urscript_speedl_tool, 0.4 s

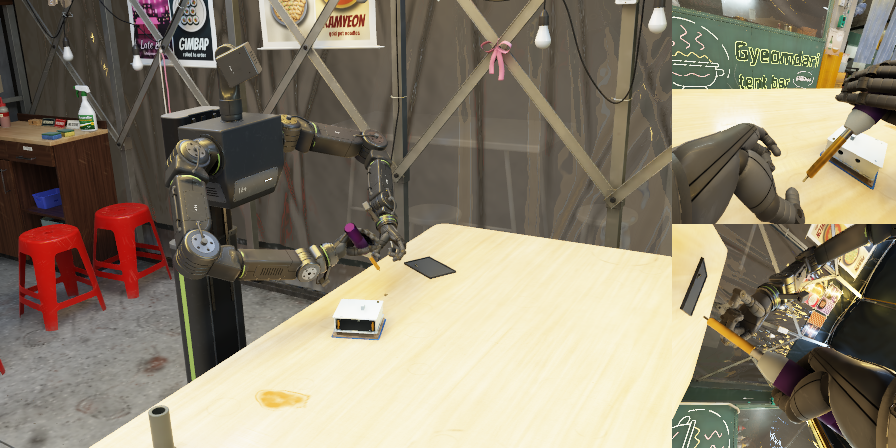R 77 653 1792, 98 9 -19, 21 -53 82, 0, tips 13 38 101, 18 41 104, 5 38 101, -10 39 102, -22 38 90. L 106 736 1895, -42 69 -59, -79 4 61, 27, tips 12 -12 92, 13 -67 92, 6 -37 60, -8 -35 52, -18 -33 49. Base. Camera 837, -1 31 95, 100 5 0

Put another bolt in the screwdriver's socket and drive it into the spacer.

speedl(in_tool([-0.059, -0.043, -0.040, 0.04, 0.21, -0.61]), a=5) # right
rq_move(254) # right
set_thumb([0.000, 0.000, 0.000]) # right
set_index([0.000, 0.000, 0.000]) # right
set_middle([0.000, 0.000, 0.000]) # right
set_ring([0.000, 0.000, 0.000]) # right
set_little([0.000, 0.000, 0.000]) # right
speedl(in_tool([0.187, -0.016, -0.056, -0.16, -0.54, 0.28]), a=5) # left
rq_move(158) # left
set_thumb([0.000, 0.000, 0.000]) # left
set_index([0.000, 0.000, 0.000]) # left
set_middle([0.000, 0.000, 0.000]) # left
set_ring([0.000, 0.000, 0.007]) # left
set_little([0.000, 0.000, 0.000]) # left
set_base([0.000, 0.000, 0.000])
